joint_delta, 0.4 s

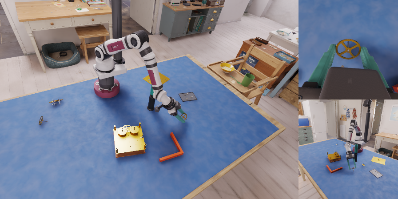R joints -20 50 102 93 34 -135, 455 293 49, 30 62 -73, 82 -56 -14, 50. Camera 864 -286 812, -57 43 -70, 51 85 11

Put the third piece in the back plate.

R505492505487497515490
